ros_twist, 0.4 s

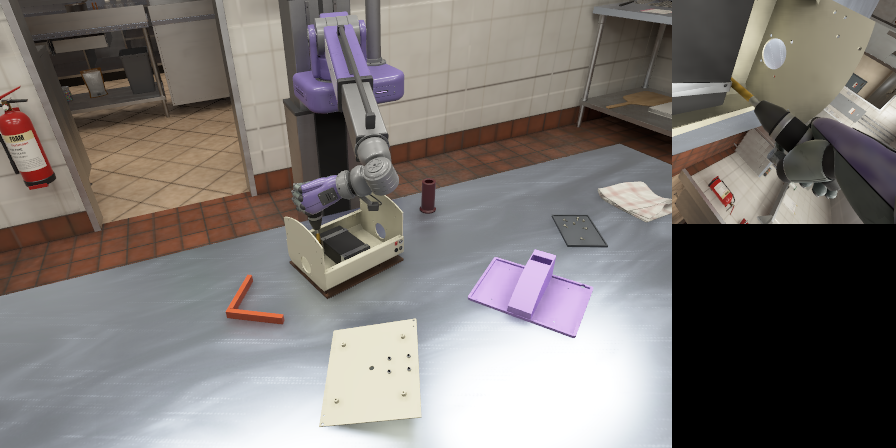R 556 -305 168, -93 -33 -19, 37 -89 -27, 0, tips 37 65 102, 19 31 75, 5 29 74, -8 26 68, -19 28 64. Base. Camera 1535 -523 711, -81 26 -53, 34 94 -6

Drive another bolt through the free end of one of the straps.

twist: {linear: {x: -0.003, y: 0.004, z: -0.003}, angular: {x: 0.00, y: 0.00, z: 0.00}}
gripper: {position: 0.000}
thumb: {thumb_x: 0.000, thumb_y: 0.000, thumb_z: 0.000}
index: {index_x: 0.000, index_y: 0.000, index_z: 0.000}
middle: {middle_x: 0.003, middle_y: 0.000, middle_z: -0.002}
ring: {ring_x: 0.000, ring_y: 0.000, ring_z: 0.000}
little: {little_x: 0.000, little_y: 0.000, little_z: 0.000}
cmd_vel: {linear: {x: 0.000, y: 0.000}, angular: {z: 0.000}}
